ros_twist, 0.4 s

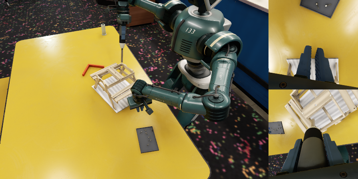R 384 -188 379, 17 29 -94, -10 -95 -31, 36. L 421 168 152, -12 -22 -97, 99 -9 -10, 9. Base. Camera 667 712 885, -26 -66 -70, -93 37 0

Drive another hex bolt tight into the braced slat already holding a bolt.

right_twist: {linear: {x: 0.022, y: -0.140, z: -0.076}, angular: {x: -0.45, y: 0.24, z: 0.06}}
right_gripper: {position: 0.000}
left_twist: {linear: {x: -0.031, y: 0.125, z: -0.161}, angular: {x: 0.40, y: -0.13, z: 0.52}}
left_gripper: {position: 0.010}
cmd_vel: {linear: {x: 0.000, y: 0.000}, angular: {z: 0.000}}
